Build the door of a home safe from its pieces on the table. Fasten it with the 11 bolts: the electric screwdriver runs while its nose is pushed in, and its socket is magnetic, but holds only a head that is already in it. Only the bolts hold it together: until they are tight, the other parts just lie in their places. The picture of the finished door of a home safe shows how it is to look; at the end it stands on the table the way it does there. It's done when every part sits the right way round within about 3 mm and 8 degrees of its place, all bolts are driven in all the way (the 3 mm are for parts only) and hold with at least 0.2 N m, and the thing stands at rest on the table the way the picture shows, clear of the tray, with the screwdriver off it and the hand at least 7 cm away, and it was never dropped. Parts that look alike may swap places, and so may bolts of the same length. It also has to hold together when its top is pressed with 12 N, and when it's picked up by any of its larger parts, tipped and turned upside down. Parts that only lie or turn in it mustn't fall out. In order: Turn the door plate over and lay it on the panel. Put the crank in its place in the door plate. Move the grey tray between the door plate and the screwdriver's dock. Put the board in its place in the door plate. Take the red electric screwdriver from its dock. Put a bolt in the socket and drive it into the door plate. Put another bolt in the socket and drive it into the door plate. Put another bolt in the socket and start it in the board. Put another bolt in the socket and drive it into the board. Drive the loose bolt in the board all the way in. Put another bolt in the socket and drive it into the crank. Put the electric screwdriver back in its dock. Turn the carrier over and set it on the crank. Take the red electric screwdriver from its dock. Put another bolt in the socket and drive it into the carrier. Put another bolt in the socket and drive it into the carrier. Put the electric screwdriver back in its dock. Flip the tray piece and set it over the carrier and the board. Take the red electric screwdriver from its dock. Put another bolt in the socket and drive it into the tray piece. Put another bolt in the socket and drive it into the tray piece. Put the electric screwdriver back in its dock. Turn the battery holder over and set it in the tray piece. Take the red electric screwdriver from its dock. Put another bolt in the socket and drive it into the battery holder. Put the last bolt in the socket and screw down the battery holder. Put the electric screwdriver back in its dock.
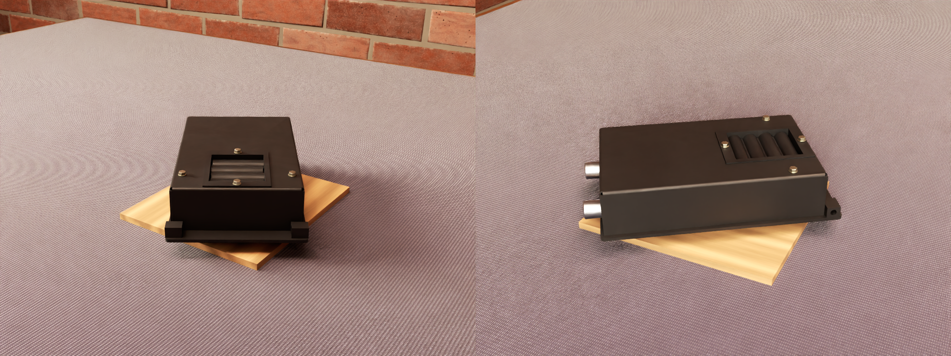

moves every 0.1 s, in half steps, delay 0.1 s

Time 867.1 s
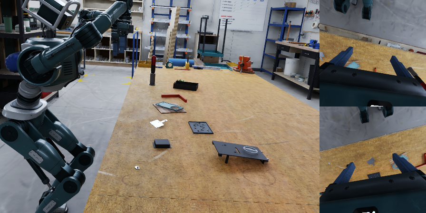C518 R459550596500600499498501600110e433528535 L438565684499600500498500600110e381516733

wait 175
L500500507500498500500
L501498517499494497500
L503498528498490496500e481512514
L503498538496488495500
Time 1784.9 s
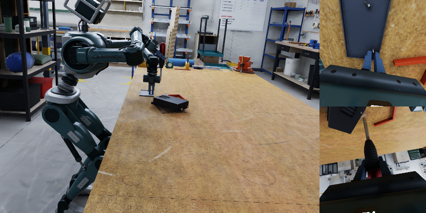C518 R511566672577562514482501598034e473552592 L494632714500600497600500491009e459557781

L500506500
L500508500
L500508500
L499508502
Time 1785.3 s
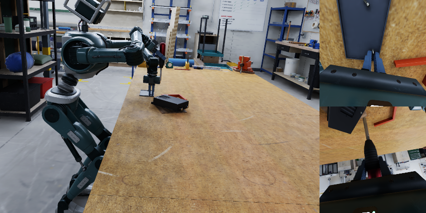C518 R511566672577562514482501598034e473552592 L494633714500600497600500491009e460558780

L500500500
hold
L500500500
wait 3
L500500500500500500491
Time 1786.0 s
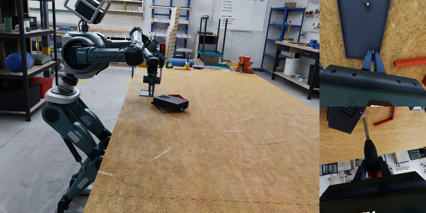C518 R511566672577562514482501598034e473552592 L494633714500600497600500491009e460558780

hold
hold
hold
hold
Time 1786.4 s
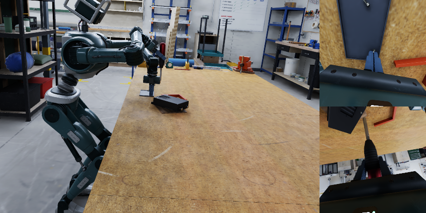C518 R511566672577562514482501598034e473552592 L494633714500600497600500491002e460558780

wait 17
L500498500
L500492500
L500482500498504499500
L502476497493514496500
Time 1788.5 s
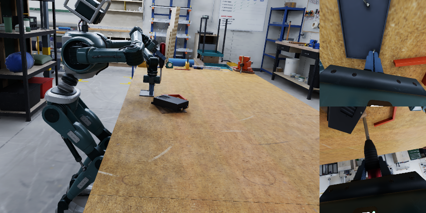C518 R511566672577562514482501598034e473552592 L494632714500600497600500490002e459558780

L503472492489524495500
L503474488482540491500
L506478484477554485500
L508482481474564478500
